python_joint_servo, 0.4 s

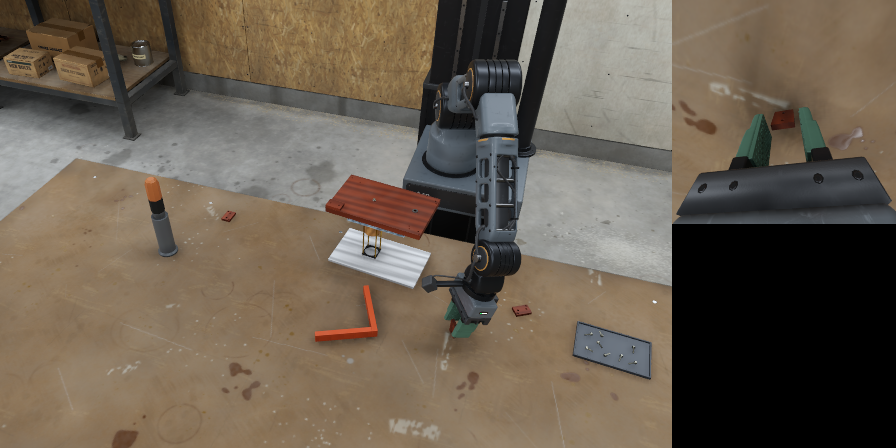R joints -18 47 93 -23 39 96, 557 111 33, 13 -23 -97, -87 -50 0, 36. Torso joints 460. Base. Camera 1387 123 979, -72 -24 -65, -32 95 0
arm.servo_j([-0.313, 0.825, 1.620, -0.409, 0.689, 1.682])
arm.gripper.move(0.036)
torso.move(0.460)
base.move(0.000, 0.000, 0.000)

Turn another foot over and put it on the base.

arm.servo_j([-0.191, 0.849, 1.544, 0.051, 0.764, 1.208])
